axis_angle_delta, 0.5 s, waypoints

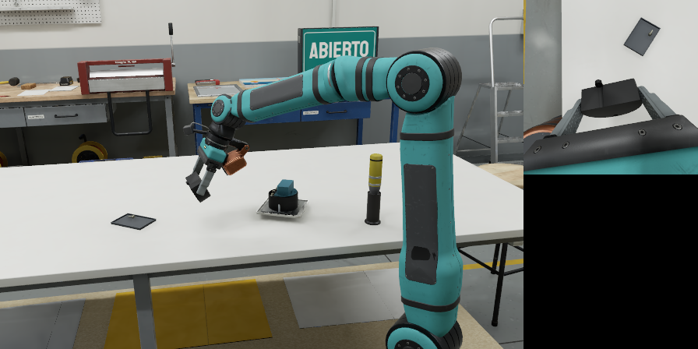R 501 488 152, -1 45 -89, 98 16 7, 93. Camera -814 509 607, 94 -15 -32, -16 -99 -2

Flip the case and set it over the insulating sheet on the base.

position: 5.4 -12.5 1.9; rotation: -0.85 0.05 -0.52 36.2; gripper: 8.3
